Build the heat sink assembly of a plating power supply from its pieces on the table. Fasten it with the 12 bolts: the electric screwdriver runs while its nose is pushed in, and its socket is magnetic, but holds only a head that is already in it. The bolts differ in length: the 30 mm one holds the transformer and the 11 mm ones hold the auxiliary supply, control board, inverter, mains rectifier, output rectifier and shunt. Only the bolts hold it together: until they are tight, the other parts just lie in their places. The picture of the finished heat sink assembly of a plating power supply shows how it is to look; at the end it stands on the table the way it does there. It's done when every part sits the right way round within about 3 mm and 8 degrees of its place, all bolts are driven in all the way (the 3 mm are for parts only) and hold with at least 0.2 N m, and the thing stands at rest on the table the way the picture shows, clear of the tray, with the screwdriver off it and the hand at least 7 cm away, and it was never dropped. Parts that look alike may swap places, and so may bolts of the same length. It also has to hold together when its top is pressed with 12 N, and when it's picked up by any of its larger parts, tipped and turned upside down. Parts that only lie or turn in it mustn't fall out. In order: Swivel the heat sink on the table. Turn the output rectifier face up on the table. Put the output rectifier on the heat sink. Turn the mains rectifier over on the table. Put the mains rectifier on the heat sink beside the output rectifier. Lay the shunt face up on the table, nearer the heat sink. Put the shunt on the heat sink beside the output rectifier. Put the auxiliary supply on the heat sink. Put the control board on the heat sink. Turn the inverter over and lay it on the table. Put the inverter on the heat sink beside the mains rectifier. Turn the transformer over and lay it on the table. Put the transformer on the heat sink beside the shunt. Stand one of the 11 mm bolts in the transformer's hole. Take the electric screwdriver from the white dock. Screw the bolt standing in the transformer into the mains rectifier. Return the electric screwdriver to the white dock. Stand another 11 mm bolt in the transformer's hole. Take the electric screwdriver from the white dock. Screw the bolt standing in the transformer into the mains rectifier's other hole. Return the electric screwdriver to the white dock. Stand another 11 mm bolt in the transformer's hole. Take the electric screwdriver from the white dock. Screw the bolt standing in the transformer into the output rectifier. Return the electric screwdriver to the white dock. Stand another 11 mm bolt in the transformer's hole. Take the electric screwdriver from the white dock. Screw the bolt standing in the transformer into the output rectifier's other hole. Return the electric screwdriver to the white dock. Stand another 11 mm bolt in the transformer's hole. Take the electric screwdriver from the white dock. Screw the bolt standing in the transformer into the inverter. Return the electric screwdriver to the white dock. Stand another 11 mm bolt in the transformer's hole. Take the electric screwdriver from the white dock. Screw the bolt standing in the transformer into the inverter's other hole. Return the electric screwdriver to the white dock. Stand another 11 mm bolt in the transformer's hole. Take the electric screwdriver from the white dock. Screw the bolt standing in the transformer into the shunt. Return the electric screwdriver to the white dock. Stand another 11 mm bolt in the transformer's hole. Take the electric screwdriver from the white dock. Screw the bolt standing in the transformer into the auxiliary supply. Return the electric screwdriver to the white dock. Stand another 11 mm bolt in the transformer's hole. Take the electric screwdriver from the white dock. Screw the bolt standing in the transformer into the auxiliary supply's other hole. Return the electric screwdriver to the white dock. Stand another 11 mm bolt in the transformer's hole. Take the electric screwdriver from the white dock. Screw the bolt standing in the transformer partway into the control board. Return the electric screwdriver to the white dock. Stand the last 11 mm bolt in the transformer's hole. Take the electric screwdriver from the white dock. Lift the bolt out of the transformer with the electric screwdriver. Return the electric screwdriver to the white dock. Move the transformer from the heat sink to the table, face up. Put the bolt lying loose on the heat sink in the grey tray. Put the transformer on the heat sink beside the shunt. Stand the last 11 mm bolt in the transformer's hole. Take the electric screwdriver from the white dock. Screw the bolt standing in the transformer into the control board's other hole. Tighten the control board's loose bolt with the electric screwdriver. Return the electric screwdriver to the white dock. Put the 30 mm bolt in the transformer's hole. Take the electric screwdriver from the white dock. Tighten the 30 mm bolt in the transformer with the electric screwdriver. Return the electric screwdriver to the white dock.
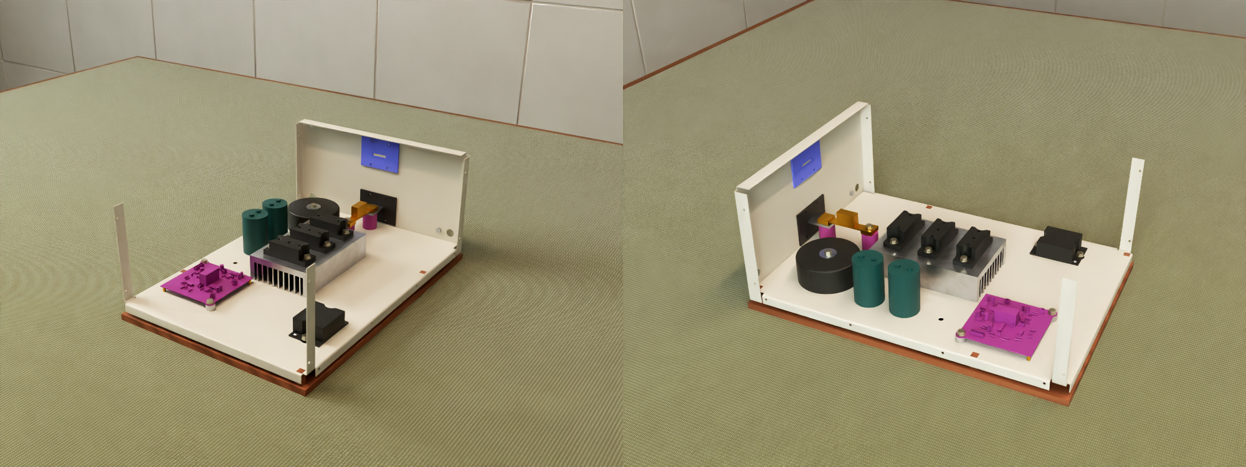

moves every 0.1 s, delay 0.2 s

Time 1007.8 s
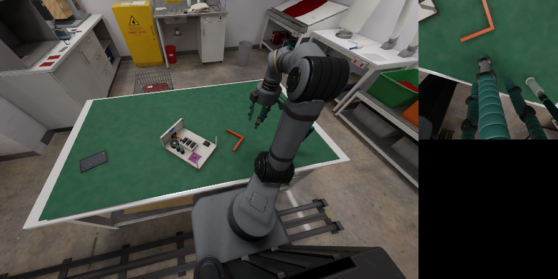C553 R563631380499600499521501598058e557541324

B501556500
B501561500
B501565500
B501568500
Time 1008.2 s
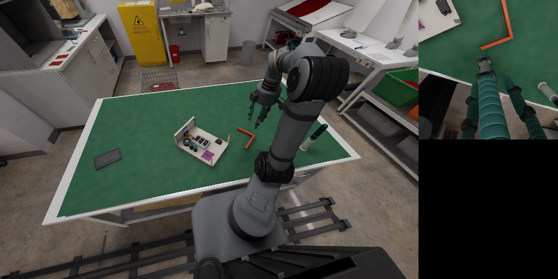C553 R563630380499600499521501598058e555541323

B502569500
B501568500
B501566500
B502564500
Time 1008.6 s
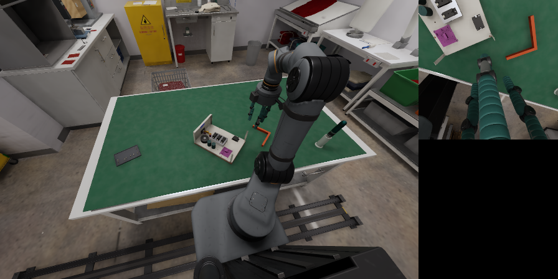C553 R563630380499600499521501598058e555541324

B501560500
B500555500
B501549500
B501543500
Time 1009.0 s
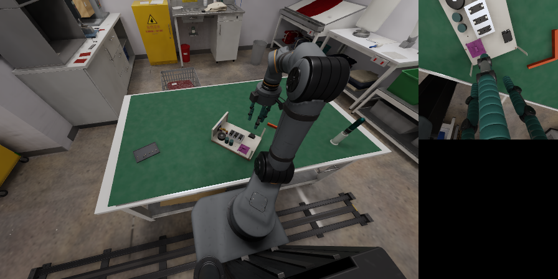C553 R563630380499600499521501598058e559541324

B500535500
B501526500
B501517500
B500508500
